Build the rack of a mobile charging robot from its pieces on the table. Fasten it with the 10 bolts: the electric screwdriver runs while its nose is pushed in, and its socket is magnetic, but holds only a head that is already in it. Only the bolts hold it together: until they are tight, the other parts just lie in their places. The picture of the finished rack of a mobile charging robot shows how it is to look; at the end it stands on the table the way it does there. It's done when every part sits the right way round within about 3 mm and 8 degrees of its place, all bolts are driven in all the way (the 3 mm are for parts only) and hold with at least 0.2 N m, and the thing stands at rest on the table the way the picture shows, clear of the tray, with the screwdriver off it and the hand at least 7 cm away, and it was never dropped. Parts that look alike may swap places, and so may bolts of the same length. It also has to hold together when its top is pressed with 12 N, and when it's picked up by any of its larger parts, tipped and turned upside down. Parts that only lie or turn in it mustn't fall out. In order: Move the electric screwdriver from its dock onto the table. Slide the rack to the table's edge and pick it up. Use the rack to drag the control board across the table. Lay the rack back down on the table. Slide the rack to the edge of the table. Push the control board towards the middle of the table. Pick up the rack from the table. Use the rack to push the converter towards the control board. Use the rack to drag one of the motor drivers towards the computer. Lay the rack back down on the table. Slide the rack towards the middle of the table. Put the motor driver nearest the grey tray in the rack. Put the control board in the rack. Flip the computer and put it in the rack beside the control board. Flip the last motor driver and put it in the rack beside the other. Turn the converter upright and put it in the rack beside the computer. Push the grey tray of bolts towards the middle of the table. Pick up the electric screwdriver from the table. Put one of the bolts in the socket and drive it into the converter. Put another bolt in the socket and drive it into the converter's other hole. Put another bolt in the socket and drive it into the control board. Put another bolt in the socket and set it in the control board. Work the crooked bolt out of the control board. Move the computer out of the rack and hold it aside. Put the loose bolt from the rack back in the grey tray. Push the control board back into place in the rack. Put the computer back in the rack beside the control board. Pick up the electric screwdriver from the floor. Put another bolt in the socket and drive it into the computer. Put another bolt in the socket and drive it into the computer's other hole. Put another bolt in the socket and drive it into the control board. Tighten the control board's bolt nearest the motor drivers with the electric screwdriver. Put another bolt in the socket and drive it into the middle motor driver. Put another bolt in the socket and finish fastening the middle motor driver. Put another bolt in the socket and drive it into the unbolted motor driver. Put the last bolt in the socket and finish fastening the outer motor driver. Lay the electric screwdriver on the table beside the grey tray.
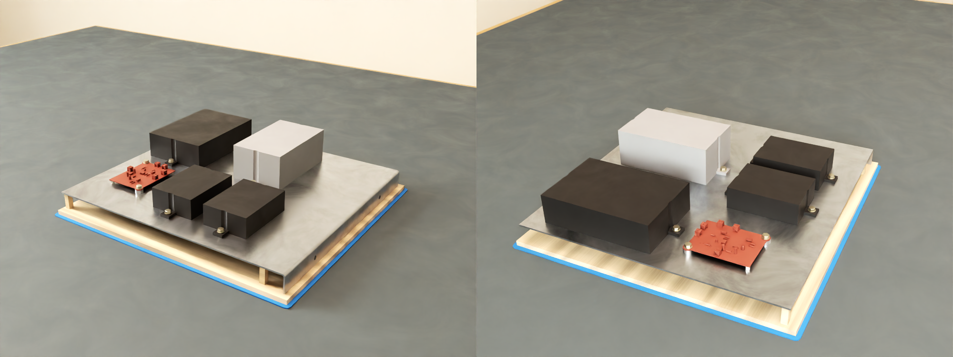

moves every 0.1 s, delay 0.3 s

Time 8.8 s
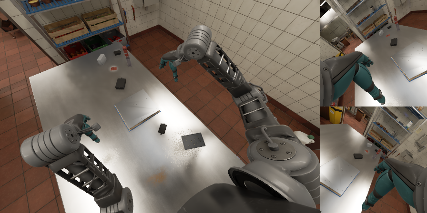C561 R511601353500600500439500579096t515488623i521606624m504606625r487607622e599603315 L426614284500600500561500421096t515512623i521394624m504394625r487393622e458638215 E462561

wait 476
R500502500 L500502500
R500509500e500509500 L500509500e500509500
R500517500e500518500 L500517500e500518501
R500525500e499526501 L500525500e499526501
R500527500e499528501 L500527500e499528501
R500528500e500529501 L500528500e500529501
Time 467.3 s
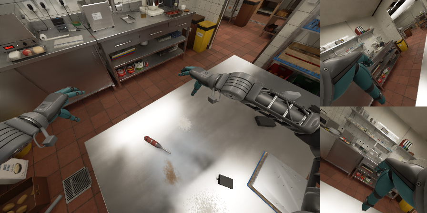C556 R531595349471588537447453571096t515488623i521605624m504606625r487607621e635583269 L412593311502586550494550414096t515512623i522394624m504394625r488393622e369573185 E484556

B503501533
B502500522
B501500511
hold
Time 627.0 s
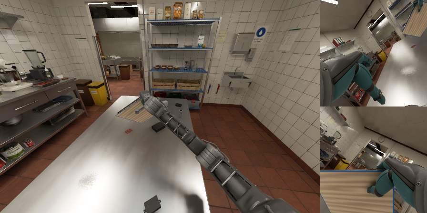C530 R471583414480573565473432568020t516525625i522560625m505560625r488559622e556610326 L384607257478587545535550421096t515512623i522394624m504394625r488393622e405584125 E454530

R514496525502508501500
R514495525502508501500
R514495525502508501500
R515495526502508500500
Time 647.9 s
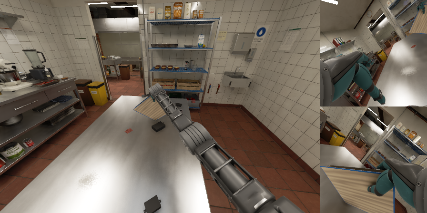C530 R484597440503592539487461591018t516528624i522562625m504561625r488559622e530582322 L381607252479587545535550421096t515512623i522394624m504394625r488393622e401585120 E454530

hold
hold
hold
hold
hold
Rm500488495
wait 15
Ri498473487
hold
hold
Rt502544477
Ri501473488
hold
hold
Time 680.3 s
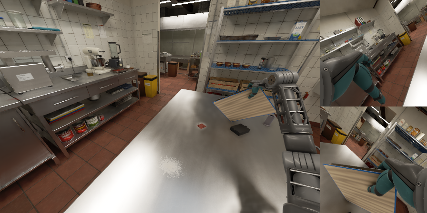C530 R645570408515594532521465591018t516528625i520562625m504560625r487558622e626592303 L385606257479587545535550421096t515512623i522394624m504394625r488393622e405583125 E454530

hold
hold
hold
Rm501489496
hold
Rt503546476
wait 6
Rt502546476
R501503500502500499500
R500500499505499497500
R500497498507499496500
R500494499509499496500
R501491501510499496500m500490495
R501488503511499495500m500491496
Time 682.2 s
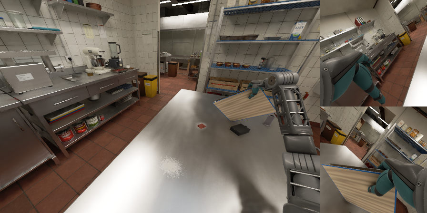C530 R645570408516593534520463591018t515527625i520562625m504560625r487558622e626593302 L385606257479587545535550421096t515512623i522394624m504394625r488393622e405583125 E454530

R500486502510499495500
R501488501510499495500
R503489502510500496500
R505489504509502496500
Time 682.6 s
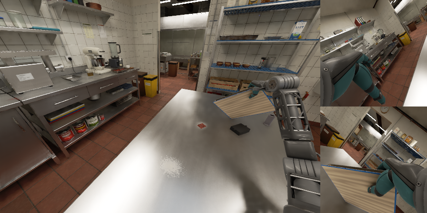C530 R645568408519588543517454587018t515527625i520561625m503559625r487557622e627598300 L385606257479587545535550421096t515512623i522394624m504394625r488393622e405583125 E454530

R506489507509503496500
R508490509509504496500
R510493511509504497500
R510495511509504497500
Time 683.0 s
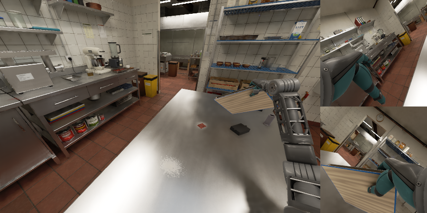C530 R646565409524582552515444581018t515526625i520561625m503559626r487557622e627601299 L385606257478587545535550421096t515512623i522394624m504394625r488393622e405583125 E454530

R511496512509503496500
R513496513509503496500e502501498
R513497512510504496500
R512497511510504496500
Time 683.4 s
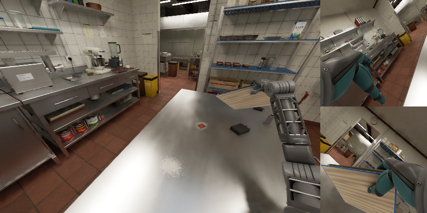C530 R650564413530576558517436575018t515526625i520561625m503559625r487557622e626601299 L385606257479587545535550421096t515512623i522394624m504394625r488393622e405583125 E454530

R510499510510503495500
R510500511509503495500
R511501511509503495500
R512500511510503495500i500476489
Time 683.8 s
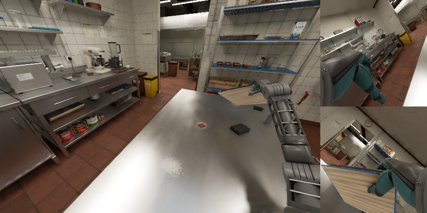C530 R655563418536568564517428567019t515526625i520560625m503559625r487557622e627601299 L385606257479587545535550421096t515512623i522394624m504394625r488393622e405583125 E454530

R511500511510503495500m501492496
R510500510509503496500
R506498507i499477489
Rr500497499
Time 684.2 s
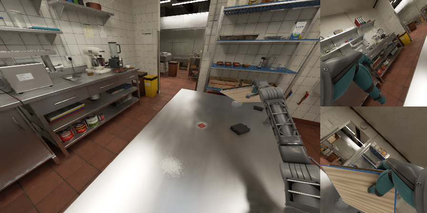C530 R660565423542560568516421559019t515526625i520560625m503559625r488557622e626602299 L385606257479587545535550421096t515512623i522394624m504394625r488393622e405583125 E454530

R501495501503500498500
R501496500
R501496500504500498500
Rr501496499
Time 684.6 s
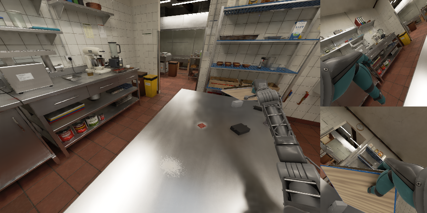C530 R662566425545555570516418554019t515526625i520560625m504559625r487557622e625603300 L385606257478587545535550421096t515512623i522394624m504394625r488393622e405583125 E454530

R501496501503500497500
Rr500497499
R501496501503500498500r500499499
hold
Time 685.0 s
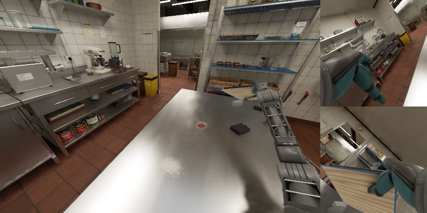C530 R663566425545554571516417553019t515526625i519560625m503559625r487557622e625603300 L385606257479587545535550421096t515512623i522394624m504394625r488393622e405583125 E454530

hold
Rr500496499
hold
Rt502548475
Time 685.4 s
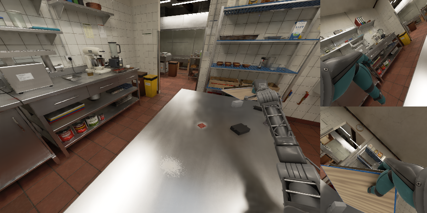C530 R663566425546554571515417553019t515526625i519560625m503559625r487557622e625603300 L385606257479587545535550421096t515512623i522394624m504394625r488393622e405583125 E454530

Rr501500500
Rr500501500
hold
Rr500497499
